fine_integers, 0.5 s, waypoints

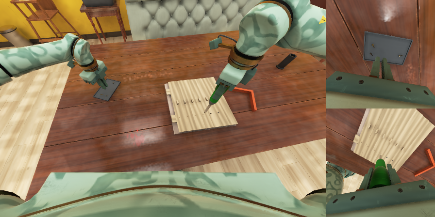R 416 -198 198, -1 0 -100, 79 -61 -1, 37. L 572 316 55, 1 -2 -100, 94 -35 2, 7. Base. Head 0 60. Camera 174 0 501, 50 0 -87, 0 -100 0
41632,-19756,19763,-28154,-13837,139,3727,57174,31551,5549,25595,17851,-59,746,0,0,0,14,10457

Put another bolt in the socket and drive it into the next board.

41605,-19746,19889,-28152,-13834,136,2032,57441,33290,3668,25473,18374,136,873,-2,16,0,8,10456
